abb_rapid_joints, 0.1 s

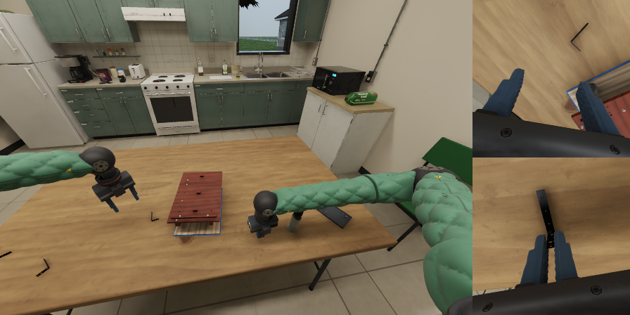R joints 68 54 -99 132 -119 79 77, 496 -176 804, 0 0 -100, 10 -99 0, 9. L joints 108 66 -121 123 -92 72 94, 622 345 962, 0 -3 -100, 62 -78 2, 64. Torso joints 713. Base. Camera 148 -12 1487, 79 -13 -60, -16 -99 0
T_ROB_R: MoveAbsJ [67.8,53.6,-99.4,132.3,-118.8,79.3,76.6], vmax, fine, tool0;
T_ROB_R: g_MoveTo 9.4;
T_ROB_L: MoveAbsJ [107.6,65.8,-121.4,123.1,-91.5,72.1,94.2], vmax, fine, tool0;
T_ROB_L: g_MoveTo 64.1;
Set_torso [713.3];
Set_base [0.0,0.0,0.0];

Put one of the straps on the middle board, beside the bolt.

T_ROB_R: MoveAbsJ [69.5,54.7,-97.8,133.2,-115.1,77.8,70.1], vmax, fine, tool0;
T_ROB_R: g_MoveTo 0.2;
T_ROB_L: MoveAbsJ [107.5,64.5,-118.3,122.4,-85.8,70.5,89.6], vmax, fine, tool0;
T_ROB_L: g_MoveTo 58.0;
Set_torso [716.9];
